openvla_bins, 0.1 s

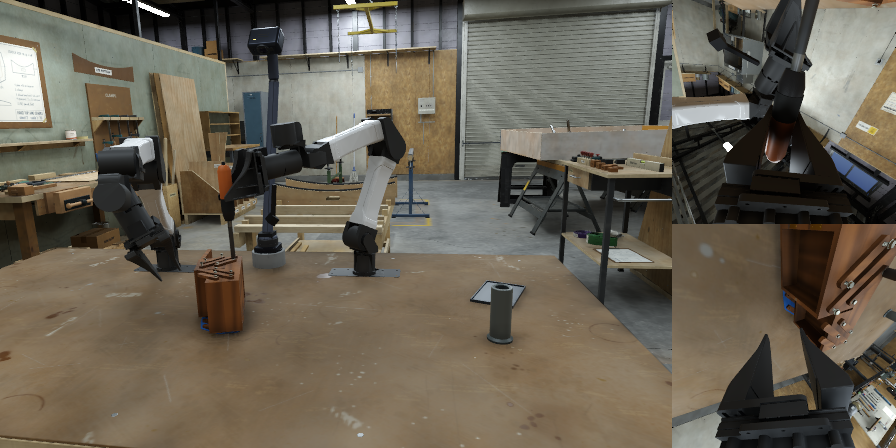R -357 101 1007, 49 87 8, 84 -49 24, 40. L -243 -59 1045, -78 27 -57, 61 16 -77, 29. Camera 419, -3 -98 -21

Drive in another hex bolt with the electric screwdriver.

128 128 128 128 128 128 137 130 122 128 126 127 131 66
